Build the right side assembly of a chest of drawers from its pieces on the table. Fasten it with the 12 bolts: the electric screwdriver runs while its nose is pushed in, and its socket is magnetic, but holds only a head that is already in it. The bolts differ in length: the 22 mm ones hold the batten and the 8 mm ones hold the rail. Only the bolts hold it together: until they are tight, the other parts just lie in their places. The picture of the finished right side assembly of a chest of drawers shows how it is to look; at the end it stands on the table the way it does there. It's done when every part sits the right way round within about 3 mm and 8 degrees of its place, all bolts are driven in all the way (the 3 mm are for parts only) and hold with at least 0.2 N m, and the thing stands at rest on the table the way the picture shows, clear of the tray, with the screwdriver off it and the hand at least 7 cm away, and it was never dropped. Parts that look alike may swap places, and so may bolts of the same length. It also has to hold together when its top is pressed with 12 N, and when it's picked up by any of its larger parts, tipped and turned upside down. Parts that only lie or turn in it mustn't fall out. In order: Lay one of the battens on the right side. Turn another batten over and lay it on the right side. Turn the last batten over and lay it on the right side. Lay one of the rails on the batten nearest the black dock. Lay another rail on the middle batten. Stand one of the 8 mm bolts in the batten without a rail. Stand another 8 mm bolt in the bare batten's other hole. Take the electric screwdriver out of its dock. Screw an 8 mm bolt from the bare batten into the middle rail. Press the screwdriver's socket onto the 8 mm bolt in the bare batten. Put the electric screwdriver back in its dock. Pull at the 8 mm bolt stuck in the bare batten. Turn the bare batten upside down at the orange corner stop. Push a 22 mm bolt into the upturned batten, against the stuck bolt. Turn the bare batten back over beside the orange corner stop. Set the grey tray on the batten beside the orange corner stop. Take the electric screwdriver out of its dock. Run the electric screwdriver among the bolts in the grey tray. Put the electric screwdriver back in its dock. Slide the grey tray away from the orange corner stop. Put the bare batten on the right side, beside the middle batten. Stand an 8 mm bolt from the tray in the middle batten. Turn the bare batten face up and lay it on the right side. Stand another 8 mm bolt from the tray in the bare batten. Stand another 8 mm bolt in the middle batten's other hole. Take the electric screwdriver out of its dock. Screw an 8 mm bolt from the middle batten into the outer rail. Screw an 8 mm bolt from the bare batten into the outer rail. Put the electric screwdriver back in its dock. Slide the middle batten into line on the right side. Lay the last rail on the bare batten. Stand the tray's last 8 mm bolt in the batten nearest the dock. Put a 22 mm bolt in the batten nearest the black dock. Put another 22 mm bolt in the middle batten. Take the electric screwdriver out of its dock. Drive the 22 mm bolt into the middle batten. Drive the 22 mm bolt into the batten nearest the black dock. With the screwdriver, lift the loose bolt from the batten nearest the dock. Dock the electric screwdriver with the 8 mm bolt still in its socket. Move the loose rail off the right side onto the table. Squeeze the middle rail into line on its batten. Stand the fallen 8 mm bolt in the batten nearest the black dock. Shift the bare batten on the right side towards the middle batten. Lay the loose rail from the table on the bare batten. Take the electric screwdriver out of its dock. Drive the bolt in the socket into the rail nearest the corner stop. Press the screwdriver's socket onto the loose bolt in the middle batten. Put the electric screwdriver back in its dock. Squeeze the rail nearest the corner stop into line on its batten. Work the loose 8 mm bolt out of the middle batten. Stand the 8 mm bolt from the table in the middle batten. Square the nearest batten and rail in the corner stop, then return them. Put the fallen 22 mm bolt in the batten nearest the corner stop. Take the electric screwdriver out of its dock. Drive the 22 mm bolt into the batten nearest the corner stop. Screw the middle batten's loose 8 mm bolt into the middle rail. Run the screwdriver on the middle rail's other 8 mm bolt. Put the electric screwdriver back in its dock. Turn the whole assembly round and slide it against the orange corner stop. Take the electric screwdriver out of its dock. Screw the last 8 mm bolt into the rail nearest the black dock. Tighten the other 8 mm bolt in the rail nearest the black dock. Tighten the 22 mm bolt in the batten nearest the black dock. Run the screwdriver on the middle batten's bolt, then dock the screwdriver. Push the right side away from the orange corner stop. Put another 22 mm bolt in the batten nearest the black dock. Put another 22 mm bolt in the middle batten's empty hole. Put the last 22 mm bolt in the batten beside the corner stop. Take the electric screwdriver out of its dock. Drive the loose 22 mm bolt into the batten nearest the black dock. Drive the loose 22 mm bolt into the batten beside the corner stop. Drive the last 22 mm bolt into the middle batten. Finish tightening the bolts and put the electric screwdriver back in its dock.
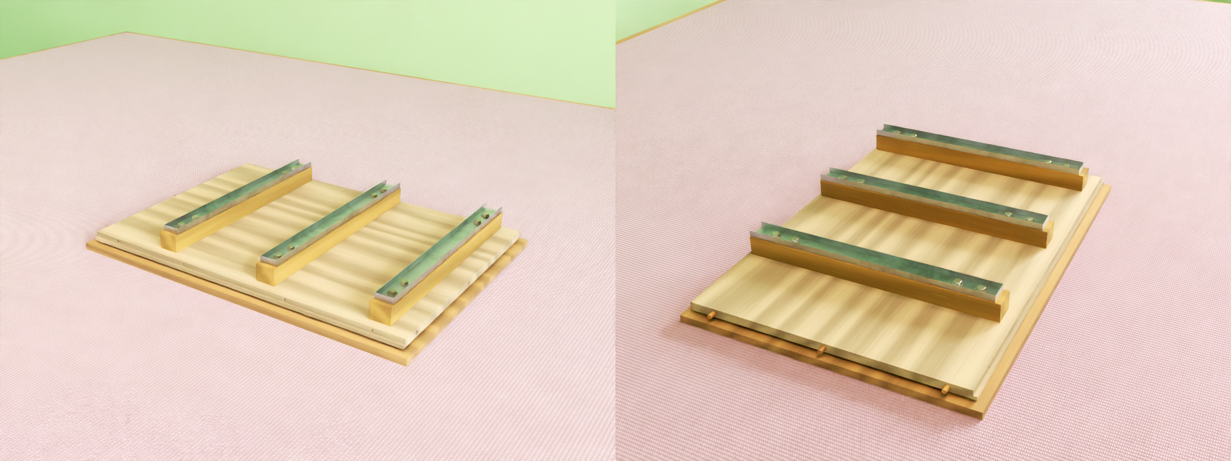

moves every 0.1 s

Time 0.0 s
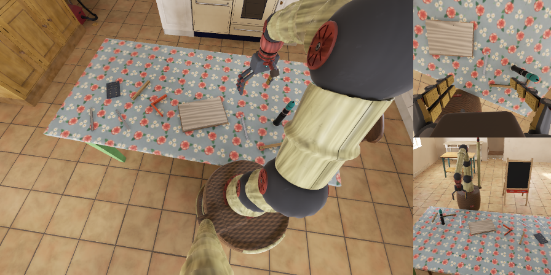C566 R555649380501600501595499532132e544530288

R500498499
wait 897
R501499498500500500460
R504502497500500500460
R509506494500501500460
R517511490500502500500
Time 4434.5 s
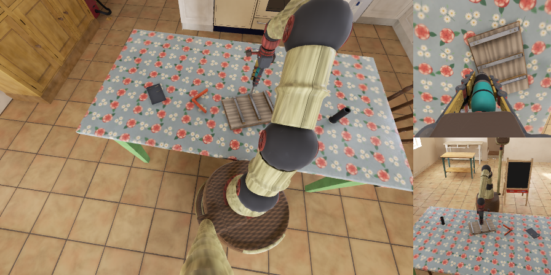C566 R569674415499600499496499400034e553551327

hold
hold
R500496498
R500495498
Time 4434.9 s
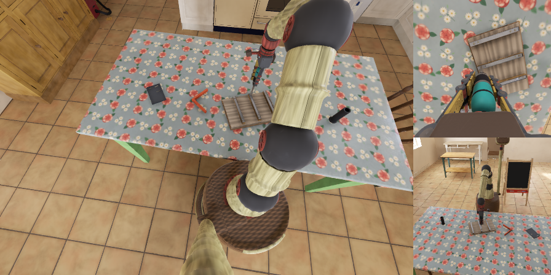C566 R569674414499600499496499400034e553550327

R499494498
R499492499
R499492499
R500492499
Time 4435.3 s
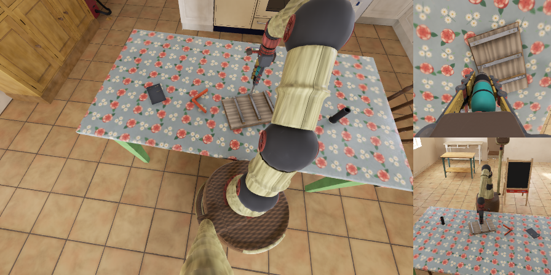C566 R569672414499600499496499400034e553550326

R500493498
R500492497
R501492495
R502492492
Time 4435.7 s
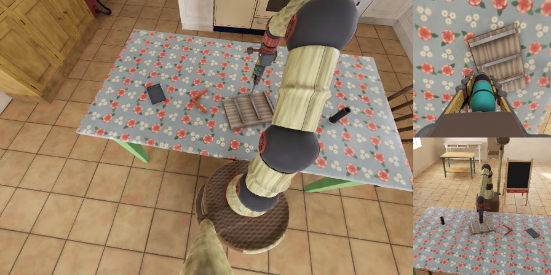C566 R569670413499600499496499400034e553549325

R503494491
R503496490
R502498492499500500500
R501500495
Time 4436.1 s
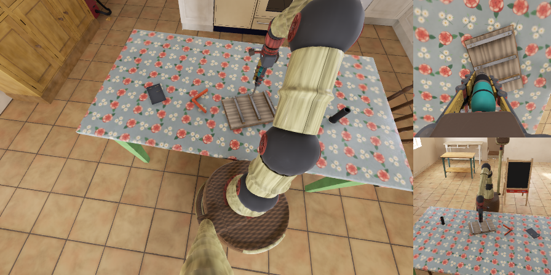C566 R571670410499600498496498400034e553547323

R501501497
R500500498
hold
hold
hold
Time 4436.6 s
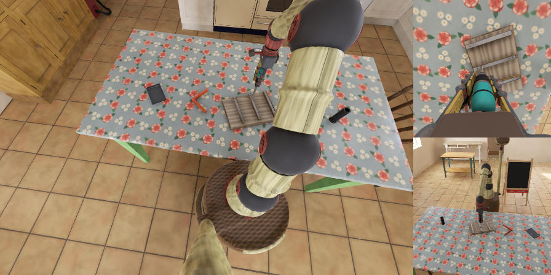C566 R571671410499600498496498400034e553548323

hold
hold
hold
hold
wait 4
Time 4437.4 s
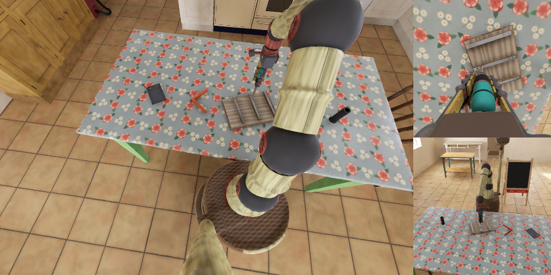C566 R571671410499600498496498400034e553548323

hold
hold
hold
hold
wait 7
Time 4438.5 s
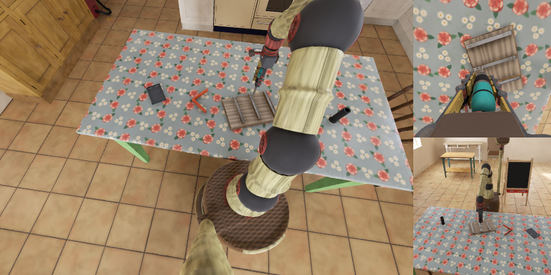C566 R571671410499600498496498400034e553548323

hold
hold
hold
hold
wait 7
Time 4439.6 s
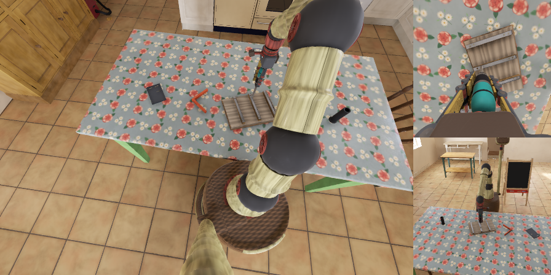C566 R571671410499600498496498400034e553548323

hold
hold
hold
hold
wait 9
